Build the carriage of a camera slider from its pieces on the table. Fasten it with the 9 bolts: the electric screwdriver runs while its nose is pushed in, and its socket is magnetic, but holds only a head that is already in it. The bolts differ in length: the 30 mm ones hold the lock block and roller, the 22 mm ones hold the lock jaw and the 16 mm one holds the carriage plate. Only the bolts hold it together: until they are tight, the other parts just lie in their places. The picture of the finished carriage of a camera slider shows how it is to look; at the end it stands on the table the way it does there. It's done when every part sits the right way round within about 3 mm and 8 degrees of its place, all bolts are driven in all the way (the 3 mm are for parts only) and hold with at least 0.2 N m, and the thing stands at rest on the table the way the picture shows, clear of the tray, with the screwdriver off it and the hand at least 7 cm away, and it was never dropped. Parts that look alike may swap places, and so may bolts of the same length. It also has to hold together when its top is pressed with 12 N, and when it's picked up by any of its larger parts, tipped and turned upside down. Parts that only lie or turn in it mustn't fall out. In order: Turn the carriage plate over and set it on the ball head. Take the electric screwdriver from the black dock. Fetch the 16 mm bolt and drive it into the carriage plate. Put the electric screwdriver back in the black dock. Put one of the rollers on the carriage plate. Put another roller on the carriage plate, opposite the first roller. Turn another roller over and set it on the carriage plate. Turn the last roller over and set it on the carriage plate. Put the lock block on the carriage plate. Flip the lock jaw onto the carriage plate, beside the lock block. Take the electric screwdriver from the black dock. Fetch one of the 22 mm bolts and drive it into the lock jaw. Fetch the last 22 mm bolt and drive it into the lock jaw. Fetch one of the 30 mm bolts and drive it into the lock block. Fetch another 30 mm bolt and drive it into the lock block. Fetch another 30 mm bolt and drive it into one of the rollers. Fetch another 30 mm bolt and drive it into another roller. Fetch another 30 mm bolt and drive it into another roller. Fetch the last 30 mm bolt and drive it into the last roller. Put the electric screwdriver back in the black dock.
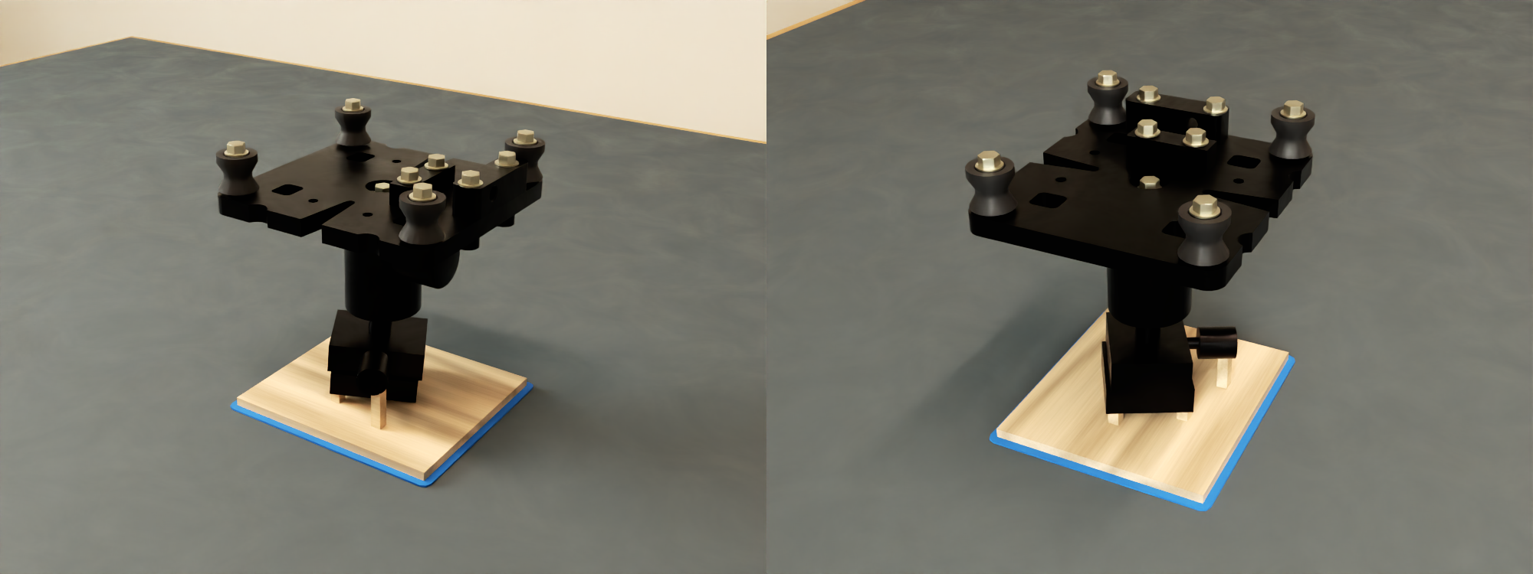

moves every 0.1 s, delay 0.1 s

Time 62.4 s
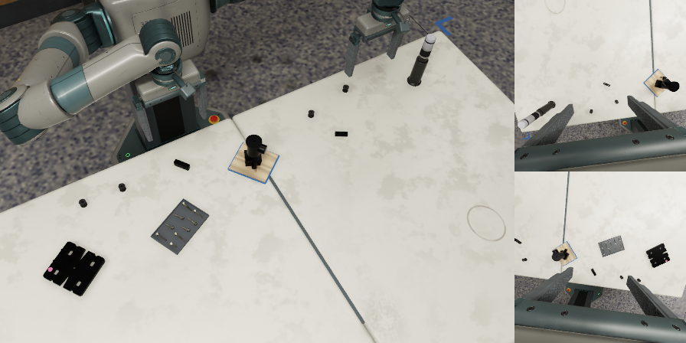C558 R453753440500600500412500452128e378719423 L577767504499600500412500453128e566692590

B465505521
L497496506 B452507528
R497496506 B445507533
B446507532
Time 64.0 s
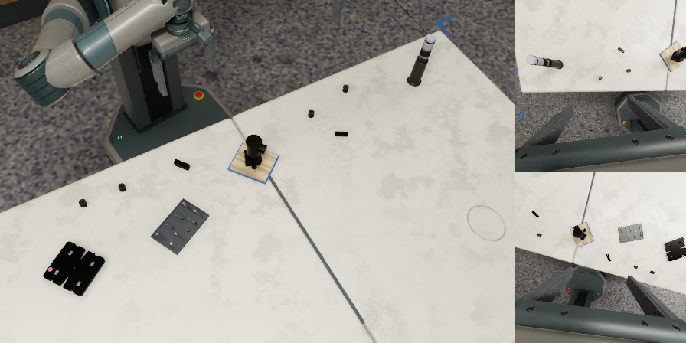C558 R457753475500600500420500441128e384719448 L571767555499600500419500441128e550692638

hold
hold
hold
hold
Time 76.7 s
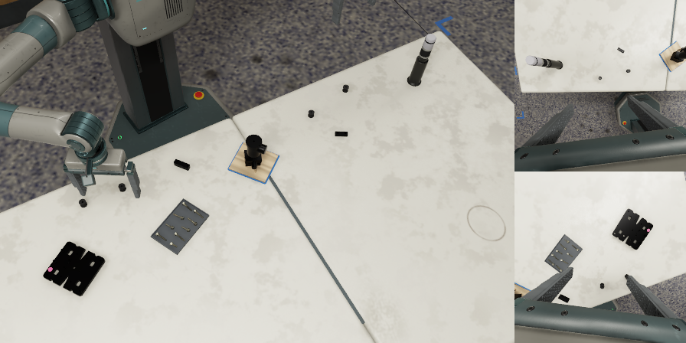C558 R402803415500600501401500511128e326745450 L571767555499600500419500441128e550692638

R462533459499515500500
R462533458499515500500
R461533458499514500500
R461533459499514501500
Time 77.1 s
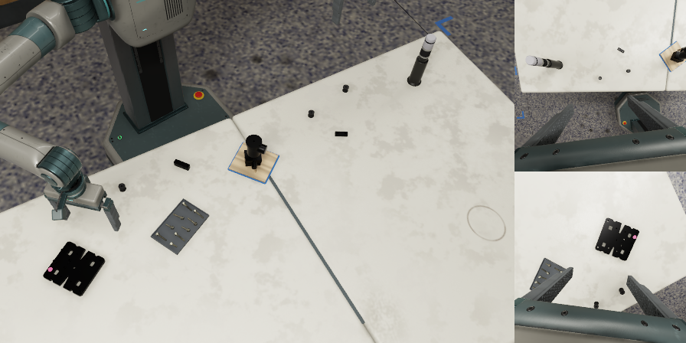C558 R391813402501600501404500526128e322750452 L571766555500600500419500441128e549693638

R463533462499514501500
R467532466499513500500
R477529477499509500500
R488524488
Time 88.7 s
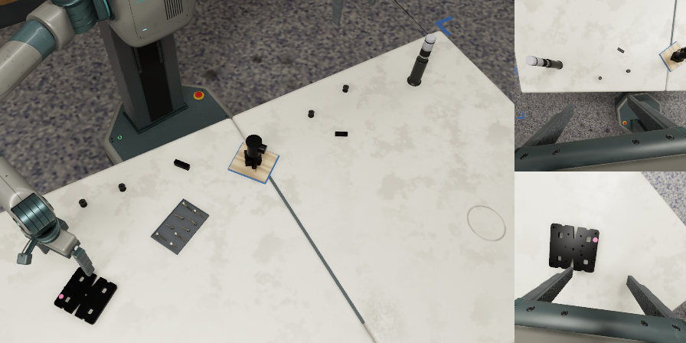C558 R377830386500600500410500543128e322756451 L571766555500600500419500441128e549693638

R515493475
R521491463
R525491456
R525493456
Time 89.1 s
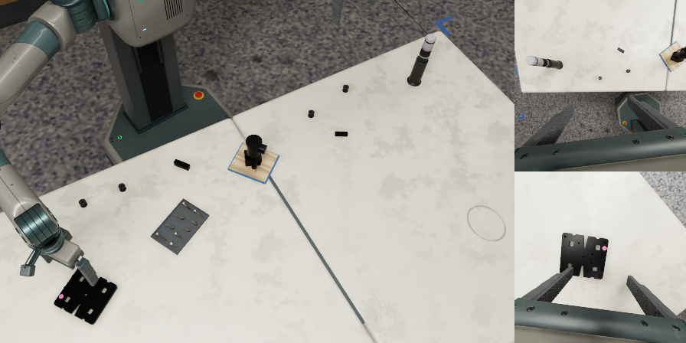C558 R384828376501600501410500543128e335755446 L571767555500600500419500441128e549693638

R519502469
R511510484
R503511496
hold
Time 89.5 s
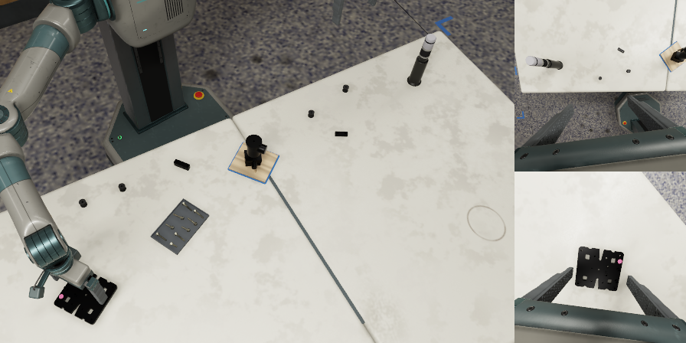C558 R389830368500600501410500544128e348757442 L571767555499600500419500441128e549693638

hold
hold
hold
R500499501
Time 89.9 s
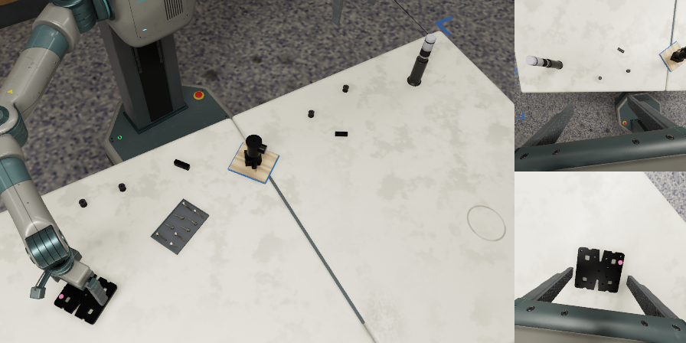C558 R389831368500600500410500543128e348757442 L571767555499600500419500441128e549693638

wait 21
R501501501
R502507500
R502513500
R501518500
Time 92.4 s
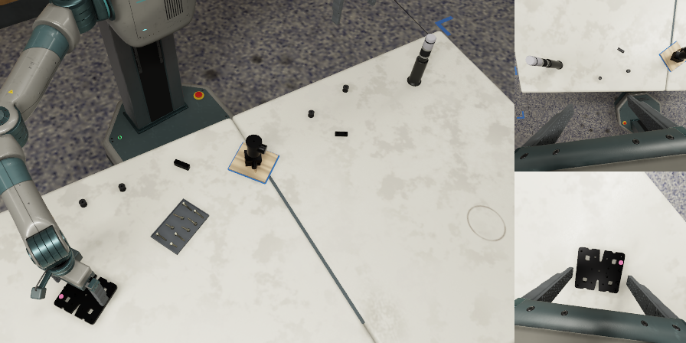C558 R389833367500600500410500544128e348758442 L571767555499600500419500441128e549693638

R501520501
R500519502
R500515502
R500508501
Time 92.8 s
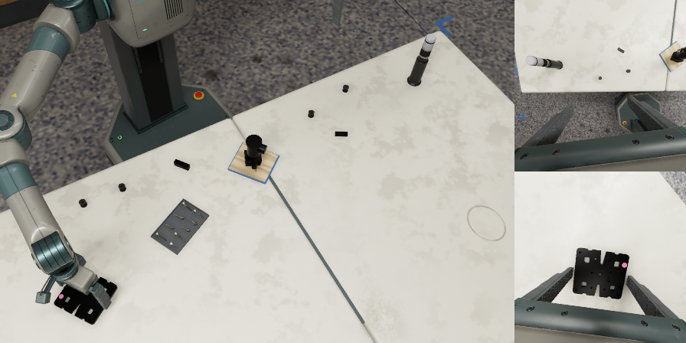C558 R389840367500600500410500544128e349761442 L571767555499600500419500441128e549693638

hold
R500500501
hold
R500499501500500500482
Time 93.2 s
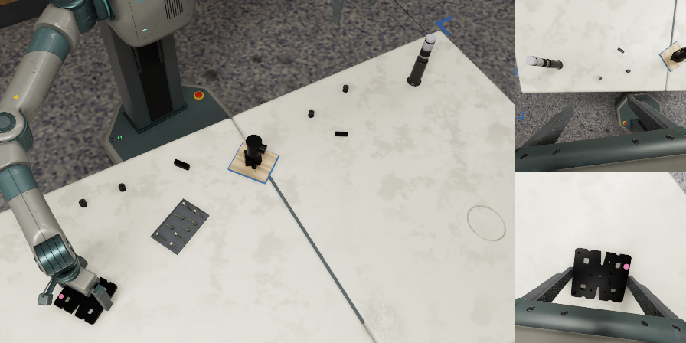C558 R389841367500600500410500543128e349762442 L571767555499600500419500441128e549693638

hold
hold
hold
hold
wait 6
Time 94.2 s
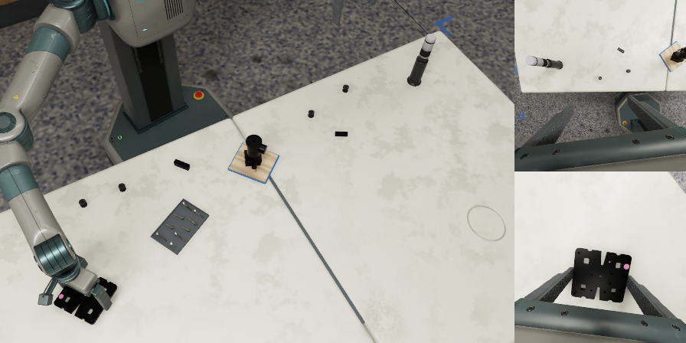C558 R389841367500600500410500544124e349762442 L571767555499600500419500441128e549693638

hold
hold
hold
hold
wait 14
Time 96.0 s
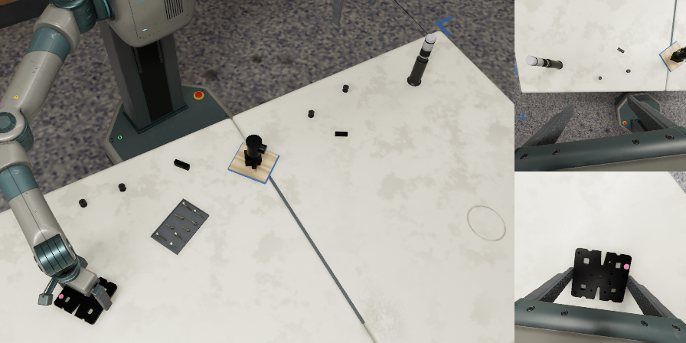C558 R390841367500600500410500543124e349762442 L571767555499600500419500441128e549693638

hold
hold
hold
hold
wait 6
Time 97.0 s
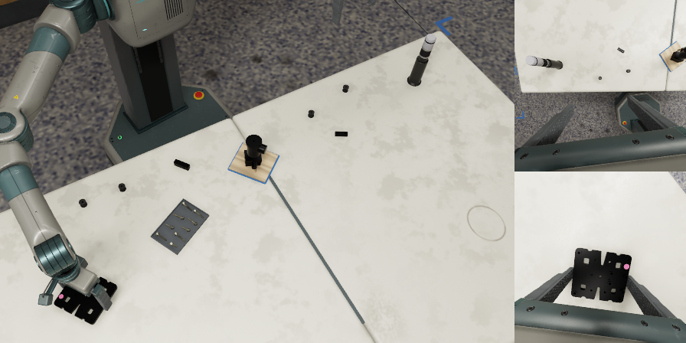C558 R390841367500600500410500543124e349762442 L571767555499600500419500441128e549693638

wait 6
L501499501
L503500501498500499500
L507500500497501498500
L511501500495501497500
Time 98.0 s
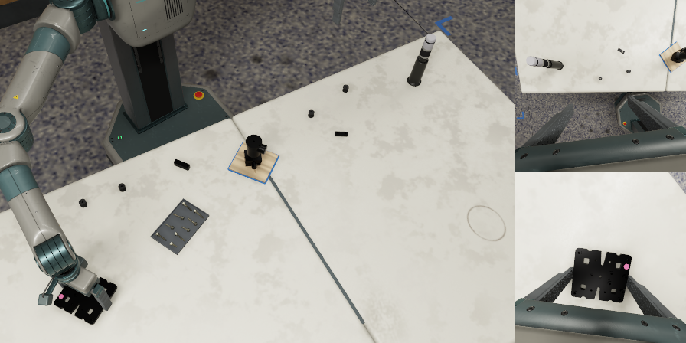C558 R389841367500600500410500544124e349762442 L572767555501600498419500441128e550693639

L514500500493502496500
L517501500491502495500e504508514
L521500499490502494500
L524500498489503493500
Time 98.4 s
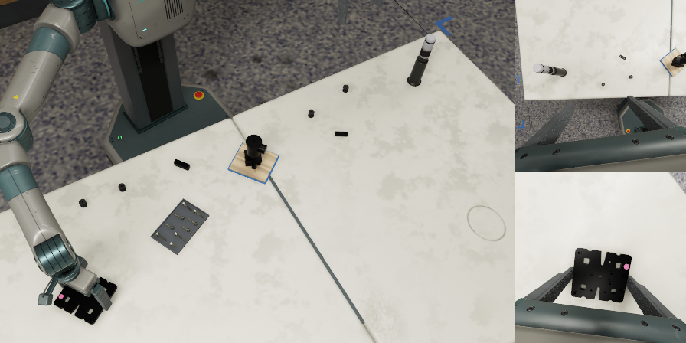C558 R389841367500600500410500543124e349762442 L577767554506599490418499443128e551696644

L527500497488503492500
L529499496486504490500e504519524
L530497495484505489500
L531495494483506488500
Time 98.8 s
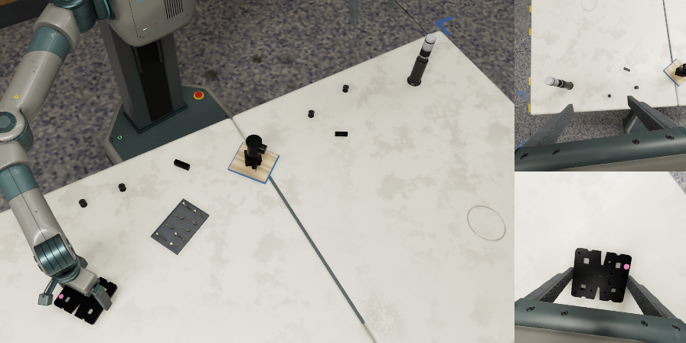C558 R389841367500600500410500543124e349762442 L588767552517594471415499448128e552703653

L531494493482506487500e505528528
L532492491481507485500
L531489489480508484500
L528487487479509483500e506539526
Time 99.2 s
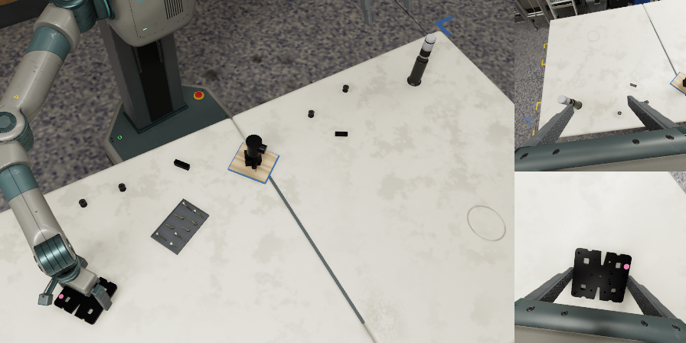C558 R389841367500600500410500543124e350762442 L599764549528582450410504456128e554714663

L525484485479509482500
L522480483478510480500e505545523
L517475482477511479500e506551520
L513471481475511477500e506555517
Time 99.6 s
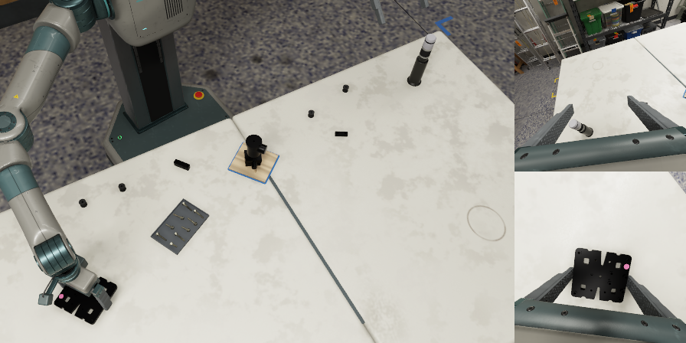C558 R390841367500600500410500543124e350762442 L607757543537558427408515465128e555730672

L508467480475512475500
L503462479474512472500e506560508
R499499501 L499460480474512469500
L496459482475511467500e505556497
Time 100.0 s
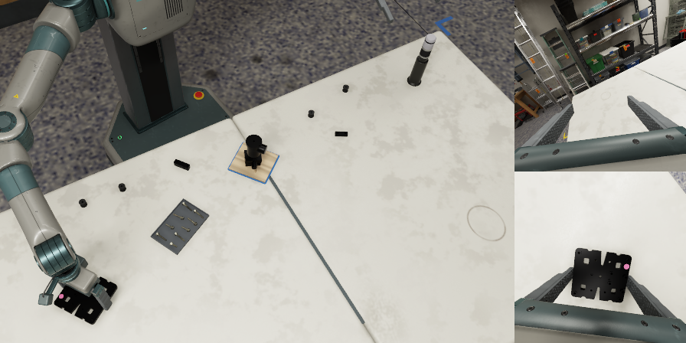C558 R390841367500600500410500544124e350761442 L609747536539526411410533470128e557750675

L495463484478510467500e506549492
L495468486481508467500
L494473486484506467500e507537483
L492477485486505466500
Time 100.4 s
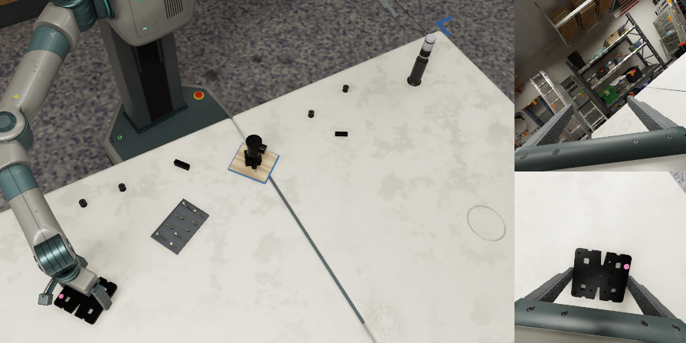C558 R389841367500600500410500544124e350761442 L608735531532490406425559468128e559765672

L489483484488504467500
L485490482489504467500
L481494478490504468500
L476500473490504468500
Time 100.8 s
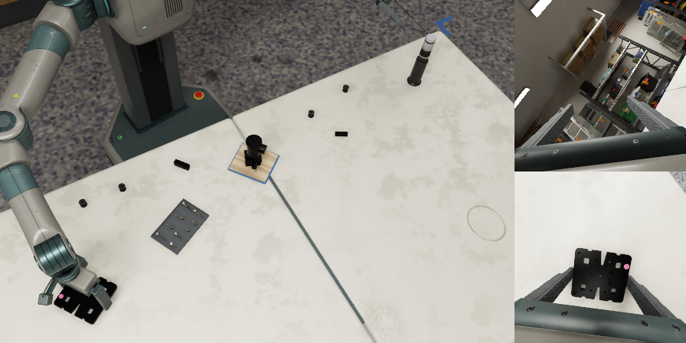C558 R389841367500600500410500543124e350761442 L603731523517466408455581462128e562774664

L470505467491504468500e513524461
L465512461491504467500e513521456
L460516457491505468500e513517452
L454520454491505469500e512514448
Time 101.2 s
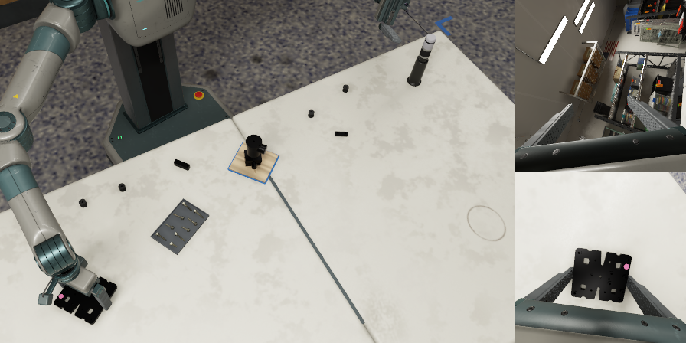C558 R389841367500600500410500543124e349762442 L591735509496453412486588454128e567781651

L448523452491506470500e511512446
L444523452490506470500e509508444
L439522453490507470500e508504442
L436522457489507470500e506499443
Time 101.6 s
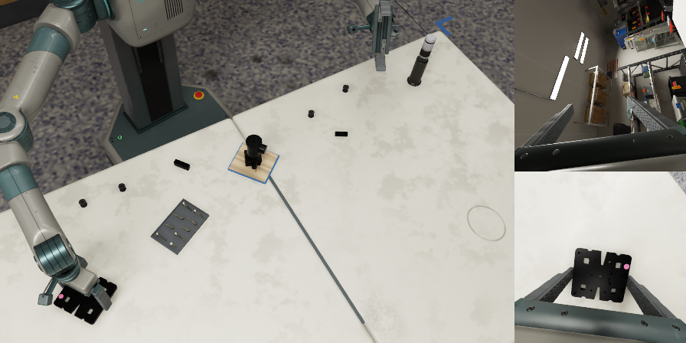C558 R389841367500600500410500544124e349762442 L575742494476449417510583446128e570785632

L433522461489507470500e505495444
L432521465488508470500e503490445
L433520470488509471500e501487446
L435520474488509472500e500484448
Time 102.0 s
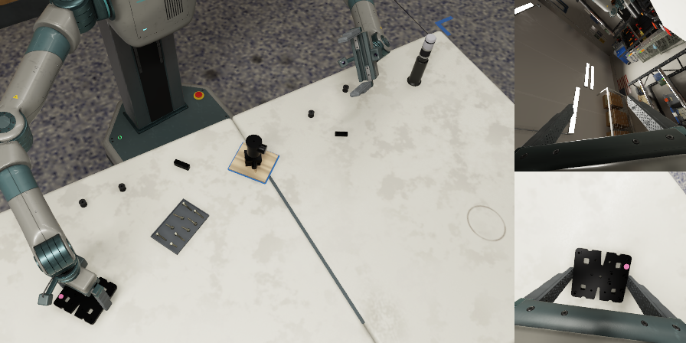C558 R389841367500600500410500543124e349761442 L552750481451451428532567433128e571783614

L437521480488509473500e499482451
L440521484488510474500e498481454
L445520489488510475500e496479456
L450520492488510477500e495478459
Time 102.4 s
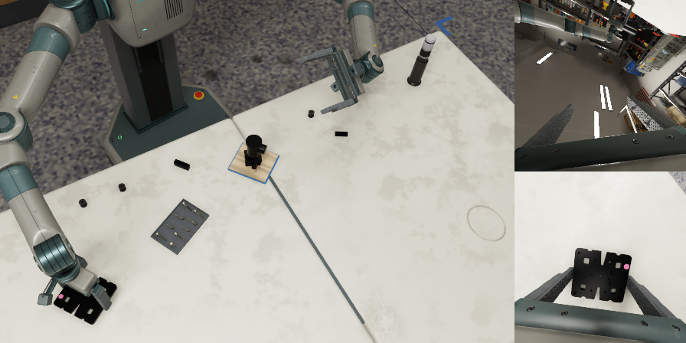C558 R389841367500600500410500544124e349762442 L529758473427462443542541419128e571777599

L455519495488510478500e494478462
L460520498489510480500e493479465
L466517500490510482500e493479468
L470516502491509483500e493479471
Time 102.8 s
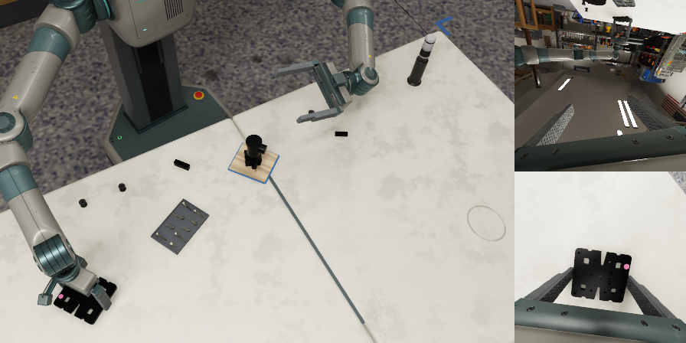C558 R389841367500600500410500543124e349761442 L517764472415472455540523411128e569769587

L474515504492509485500e493482474
L479513504492508486500e493483478
Re506499499 L483512504493507488500
L487510504494506490500
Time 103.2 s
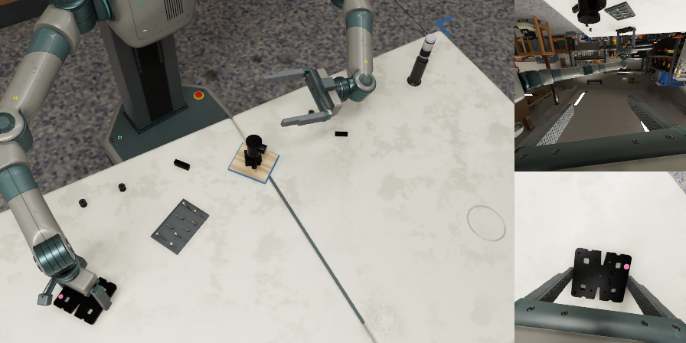C558 R389841367500600500410500543124e349762442 L509769473407484466533508406128e567763580

L490507504496505492500e494489485
Re505501499 L492507504497504494500
L495505503498503496500e496493490
L497504502498502497500
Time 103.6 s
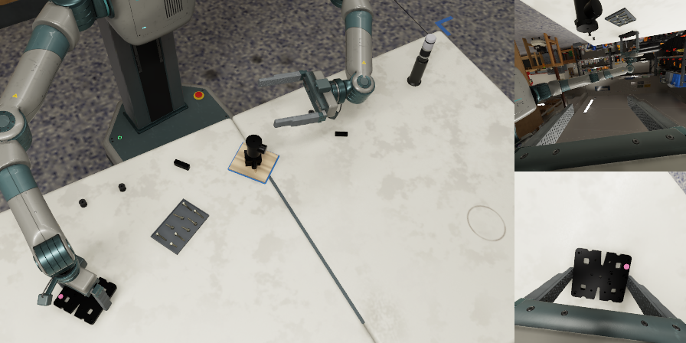C558 R389841367500600500410500543124e349761442 L506773474405490472528501404128e566761577

hold
hold
L500499502500500500500
hold
L500499502
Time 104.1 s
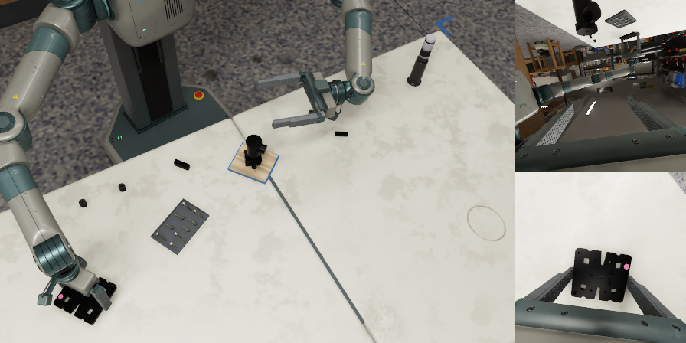C558 R389841367500600500410500544124e349761442 L506772474404491472528500404128e566759576

hold
hold
hold
hold
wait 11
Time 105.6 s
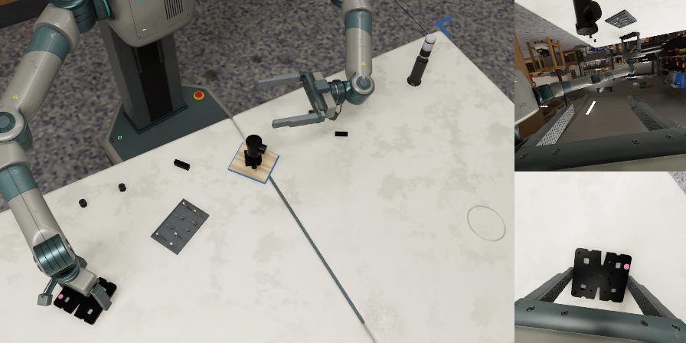C558 R389841367500600500410500543124e349761442 L506772474404491472528500404128e566759576

hold
hold
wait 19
R500494502 L497503501
R500486502 L492509500
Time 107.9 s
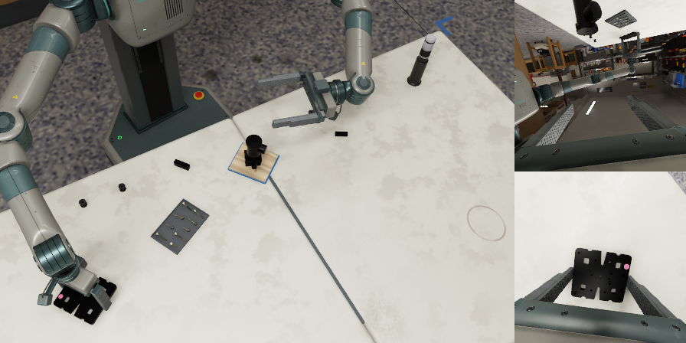C558 R389841367500600500410500543124e349761442 L506772474404491472528500404128e566759576

R503474506500499499500 L483515498
R509463512500498497500 L474519497
R520461522500496492500 L471516496
R532467532501494487500 L472509496
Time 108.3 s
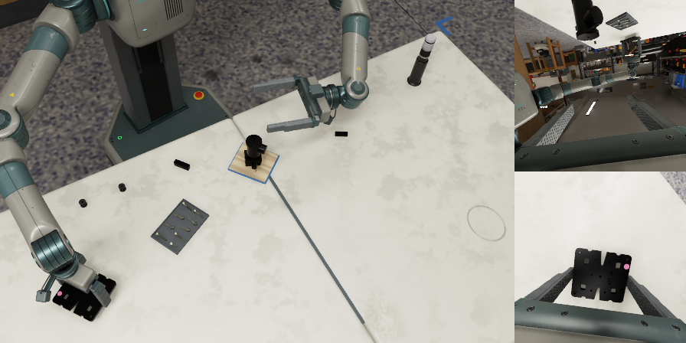C558 R392831370503600500409503542124e344757443 L498778472404491472528500404128e565763574

R543473540502492482500 L481502497
R548476544503491480500
R549476546503491480500
R549476548502490480500
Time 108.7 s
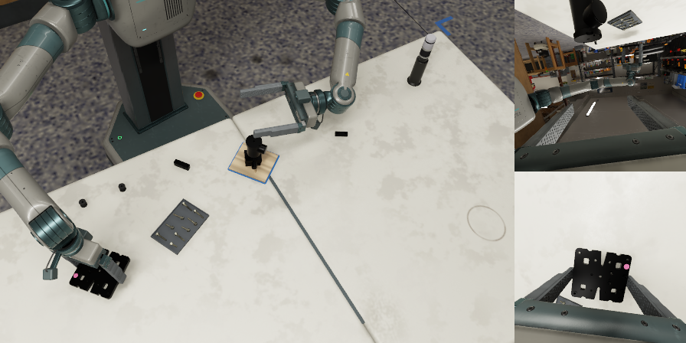C558 R407823384524597503408522533124e334757446 L494779471404491472528500404128e564764573

R548476549502490480500e482503507
R548476549502490480500
R547474549503491480500
R548474549503491480500
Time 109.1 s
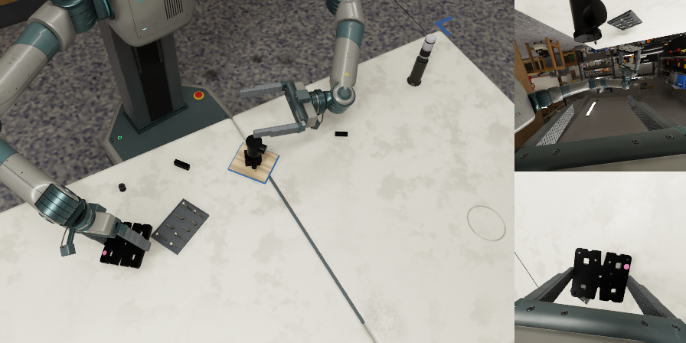C558 R423816400545589509412542523124e327758449 L494779471404491472528500404128e564764573

R548472549502491479500 L500499501
R548473549501491479500e494506503
R547472549500492479500
R547471549500493479500
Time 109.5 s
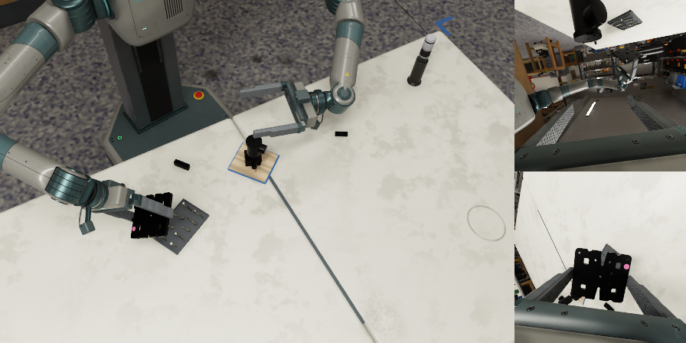C558 R439807417563576516423561515124e324760450 L494779471404491472528500404128e564763572

R547471549499494479500
R547472547498494478500
R546473546497495478500e502511499
R545474546497495478500 Le499501498
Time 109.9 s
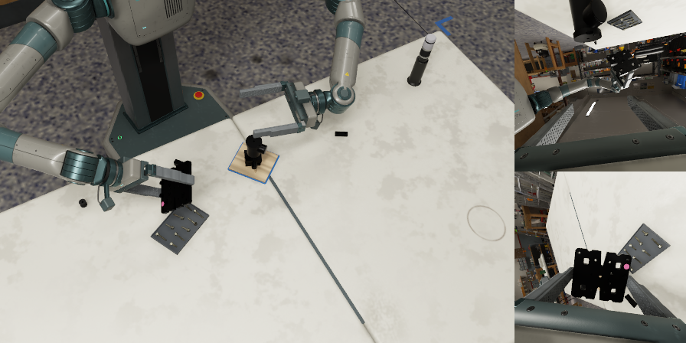C558 R455798433579558520439579509124e323763451 L494779471404491472528500404128e564763572

R544473547497496478500
R544471547497495478500
R544472547497495478500
R545473547497495478500
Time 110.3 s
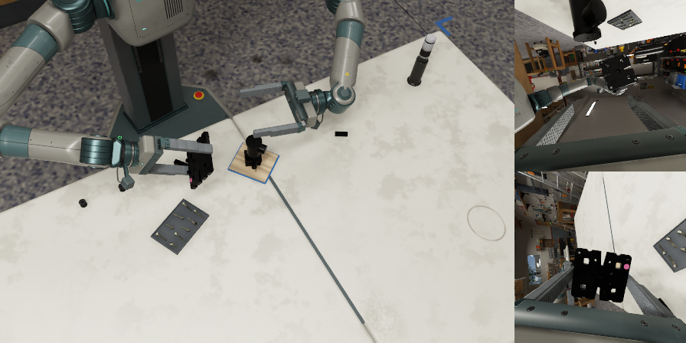C558 R469790448590538523460592503124e326767450 L494779471404491472528500404128e564763572

R545473547497496479500
R544474547497496479500
R538477541497497482500
R528482532498497485500
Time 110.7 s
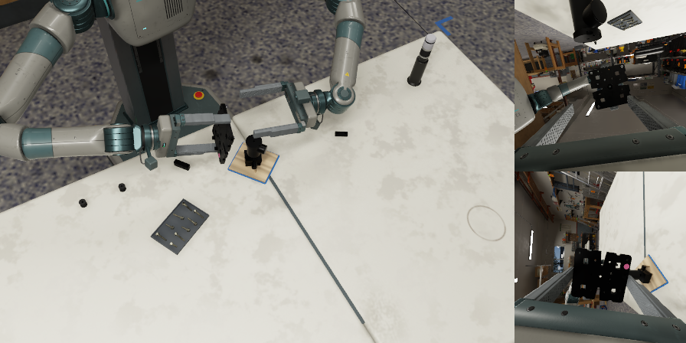C558 R484782464595516526483599499124e335774447 L494779471404491472528500404128e564763572

R517488520499498491500
R507493510499499495500
hold
hold
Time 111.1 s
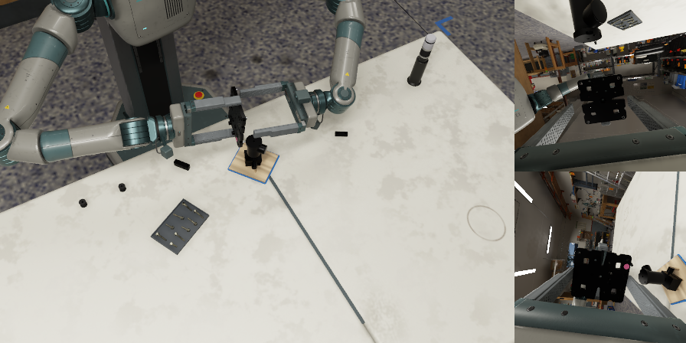C558 R489779468596509528491600498124e339778446 L494779471404491472528500404128e564763572

hold
hold
hold
hold
hold
hold
hold
hold
R500498502
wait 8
L498499500
L494498497
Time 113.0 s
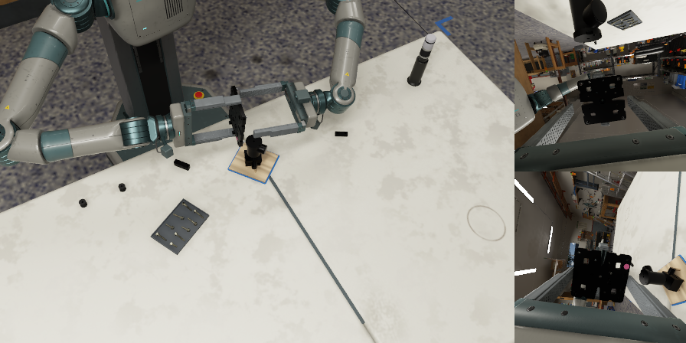C558 R489779468596509528492600497124e339777446 L493779471404491472528500404128e564763572

L488497494
L484496493
L483497493
L484497495
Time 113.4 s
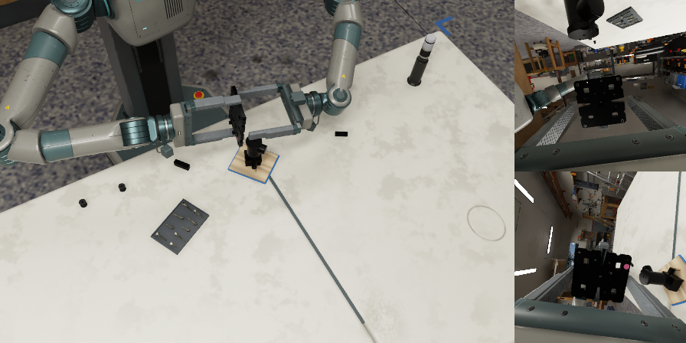C558 R489779468596509528492600497124e339777446 L489778468404491472528500404128e563763570

L487498497
hold
hold
hold
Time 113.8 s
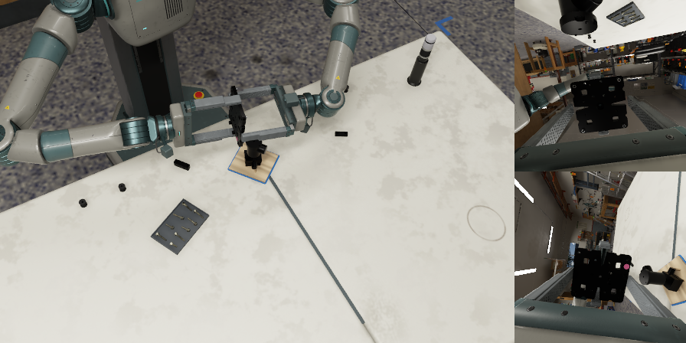C558 R489779468596509528492600497124e339777446 L486778467404491472528500404128e562764568

L500499501500500501474
hold
hold
hold
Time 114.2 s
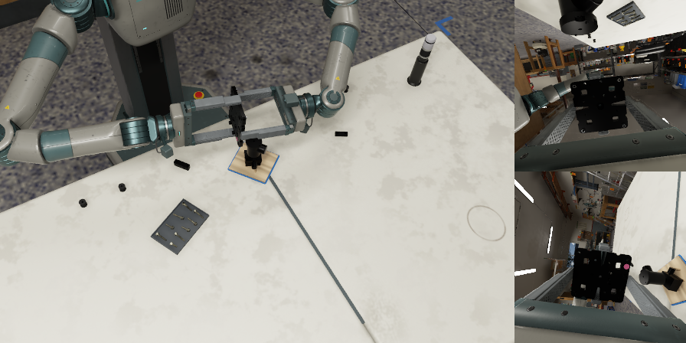C558 R489779468596509528491600497124e339777446 L486778467404490473528500404115e562764568

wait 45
R500499502500500500515
hold
hold
hold
